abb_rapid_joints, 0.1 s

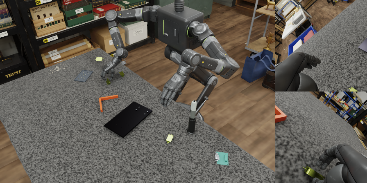R joints 86 48 -123 113 19 -67 112, 476 -236 33, 13 -4 -99, 96 -26 14, 26, tips 15 27 124, 23 67 125, 6 68 125, -10 40 66, -21 39 59. L joints 61 68 -28 89 69 -85 9, 509 479 315, -1 0 -100, -100 0 1, 96, tips 15 12 123, 21 -106 124, 4 -106 125, -13 -107 122, -28 -104 102. Torso joints 294. Base. Camera 1217 1222 1155, -45 -65 -61, -80 60 -5
T_ROB_R: MoveAbsJ [86.1,47.5,-122.6,113.1,19.0,-66.8,112.3], vmax, fine, tool0;
T_ROB_R: g_MoveTo 25.9;
T_ROB_R: Set_thumb [15.4,26.6,124.1];
T_ROB_R: Set_index [23.5,67.4,124.9];
T_ROB_R: Set_middle [6.4,67.6,125.4];
T_ROB_R: Set_ring [-10.1,40.5,66.0];
T_ROB_R: Set_little [-21.3,39.3,59.3];
T_ROB_L: MoveAbsJ [60.7,67.5,-27.7,88.6,69.3,-85.1,8.9], vmax, fine, tool0;
T_ROB_L: g_MoveTo 96.0;
T_ROB_L: Set_thumb [15.0,12.0,123.1];
T_ROB_L: Set_index [21.1,-105.7,124.2];
T_ROB_L: Set_middle [4.0,-106.2,125.3];
T_ROB_L: Set_ring [-12.5,-106.9,121.5];
T_ROB_L: Set_little [-28.2,-104.4,102.2];
Set_torso [293.9];
Set_base [0.0,0.0,0.0];

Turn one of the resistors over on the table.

T_ROB_R: MoveAbsJ [85.1,47.1,-122.7,112.1,18.3,-66.4,112.9], vmax, fine, tool0;
T_ROB_R: g_MoveTo 25.8;
T_ROB_R: Set_thumb [15.3,26.7,124.1];
T_ROB_R: Set_index [23.5,67.6,124.9];
T_ROB_R: Set_middle [6.5,67.5,124.7];
T_ROB_R: Set_ring [-10.4,41.0,65.2];
T_ROB_R: Set_little [-21.0,39.2,59.3];
T_ROB_L: MoveAbsJ [60.6,67.6,-27.7,88.6,69.3,-85.0,8.9], vmax, fine, tool0;
